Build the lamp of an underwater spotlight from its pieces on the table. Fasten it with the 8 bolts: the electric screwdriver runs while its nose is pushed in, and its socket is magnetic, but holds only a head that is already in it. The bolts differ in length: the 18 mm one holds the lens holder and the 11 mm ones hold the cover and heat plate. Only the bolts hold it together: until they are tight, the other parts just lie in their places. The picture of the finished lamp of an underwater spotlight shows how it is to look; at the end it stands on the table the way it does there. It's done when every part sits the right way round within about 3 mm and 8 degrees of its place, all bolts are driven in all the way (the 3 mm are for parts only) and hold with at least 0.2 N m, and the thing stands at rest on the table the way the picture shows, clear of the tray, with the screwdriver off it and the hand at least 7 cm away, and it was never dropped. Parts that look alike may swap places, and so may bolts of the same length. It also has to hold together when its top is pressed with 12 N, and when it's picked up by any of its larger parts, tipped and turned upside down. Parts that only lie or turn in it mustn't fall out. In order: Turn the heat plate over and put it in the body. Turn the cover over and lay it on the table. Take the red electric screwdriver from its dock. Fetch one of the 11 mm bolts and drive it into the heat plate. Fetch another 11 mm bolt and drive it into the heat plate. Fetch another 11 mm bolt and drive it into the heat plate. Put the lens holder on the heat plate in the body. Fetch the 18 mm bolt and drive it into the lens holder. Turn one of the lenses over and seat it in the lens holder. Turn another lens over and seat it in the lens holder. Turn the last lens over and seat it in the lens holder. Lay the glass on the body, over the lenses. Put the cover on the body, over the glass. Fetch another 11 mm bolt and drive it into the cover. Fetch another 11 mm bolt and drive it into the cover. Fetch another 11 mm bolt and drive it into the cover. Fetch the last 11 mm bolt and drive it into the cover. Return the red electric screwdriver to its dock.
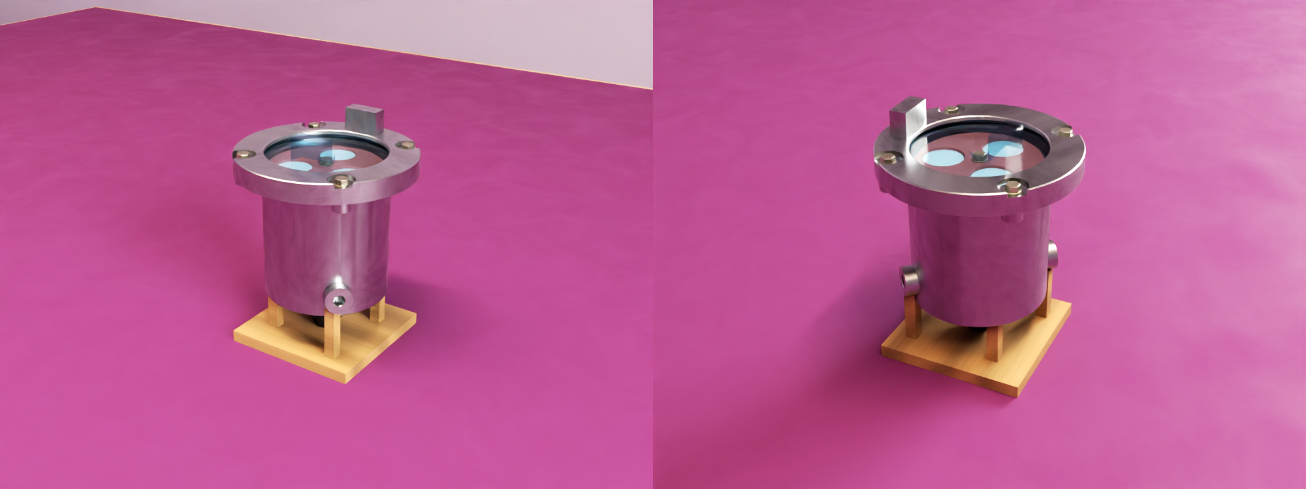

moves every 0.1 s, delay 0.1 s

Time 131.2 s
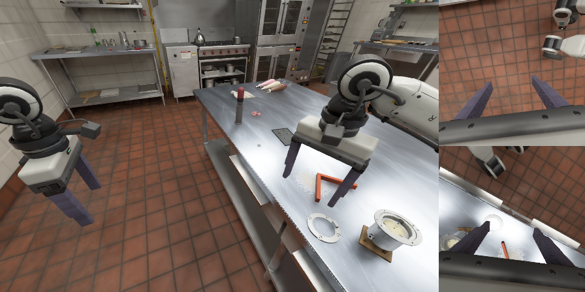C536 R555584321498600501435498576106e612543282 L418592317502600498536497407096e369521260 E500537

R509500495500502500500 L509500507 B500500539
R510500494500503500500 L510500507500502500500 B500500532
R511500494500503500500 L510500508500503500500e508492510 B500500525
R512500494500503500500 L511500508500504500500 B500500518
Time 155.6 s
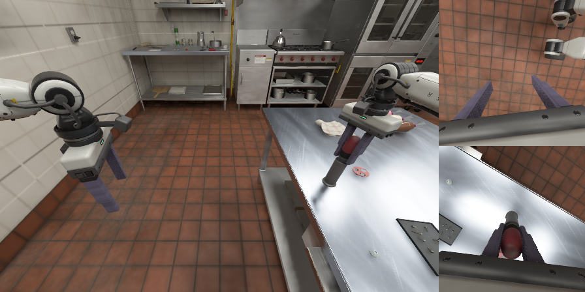C536 R604593359498600502466498594036e609532284 L430592325502600498526497404096e376517272 E500537

R499471500
R499463500
R500456501
R500454500
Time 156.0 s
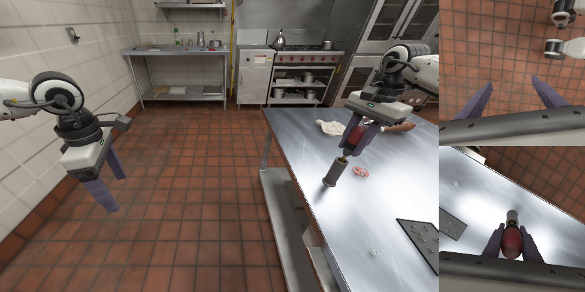C536 R604582359498600502467498594036e607528285 L430592325502600498526497404096e376517272 E500537

R499455499
R498464497
R495478494
R490490487e511494489
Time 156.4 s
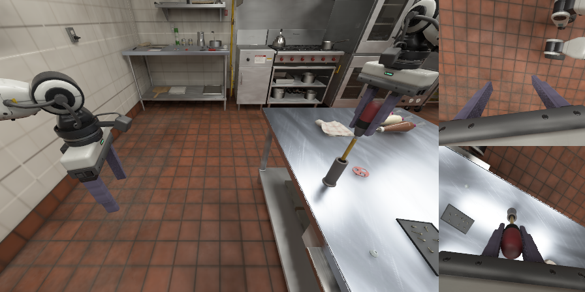C536 R604563358498600502466498594036e602519287 L430592325502600498526497404096e376517272 E500537

R483496476
R478497468
R476498465e523500478
R475499465e518496479
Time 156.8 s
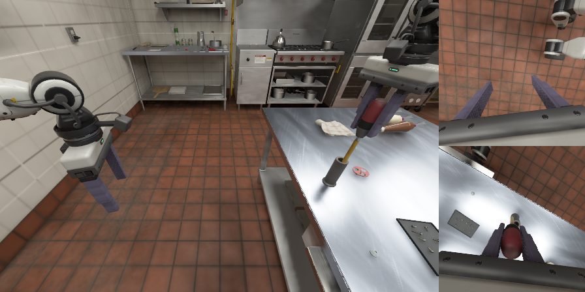C536 R597561349499600502466498594036e610518280 L430592325502600498526497404096e376517272 E500537

R475500465
R476500466
R477499467
R480498471
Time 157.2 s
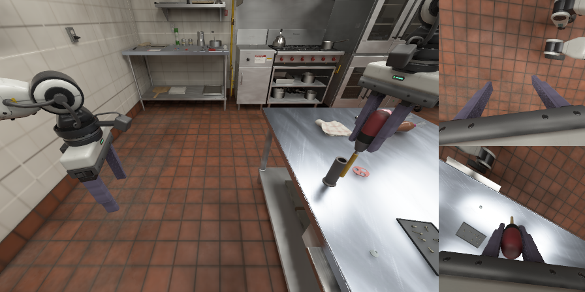C536 R586561334499600502466498594036e618518271 L430591325502600498526497404096e376517272 E500537

R485498479
R490499488
R496499495
hold
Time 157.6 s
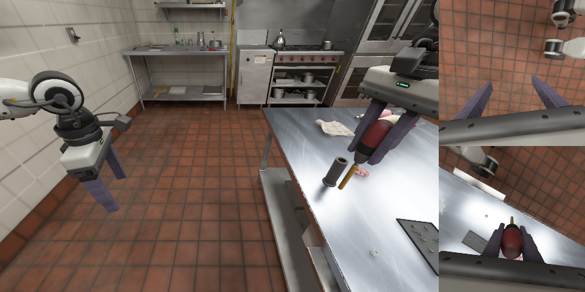C536 R579560325499600502467498594036e620519268 L430591325502600498526497404096e376517272 E500537

hold
hold
hold
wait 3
R501499499 L501500501 B500500496
